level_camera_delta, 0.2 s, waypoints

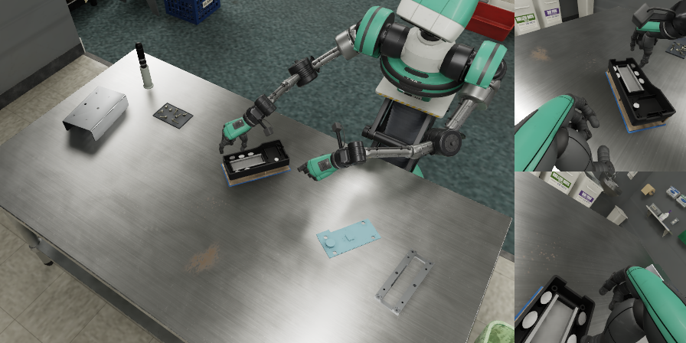R -102 1247 1128, -16 99 -1, -93 -16 -32, 44, tips 15 5 124, 15 84 125, 6 43 74, -10 40 66, -21 39 60. L 185 1226 1035, -12 79 60, 91 -15 38, 16, tips 17 -25 107, 17 -69 108, 6 -43 74, -9 -40 66, -22 -39 60. Base. Camera 1349, 0 77 63, 100 1 0

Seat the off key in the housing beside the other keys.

R500500500500497490484t500512500i500488500m499500500r500500500l499500500 L500499499500500501499t500500500i500501500m500500499r500501500l501500500 B500501500
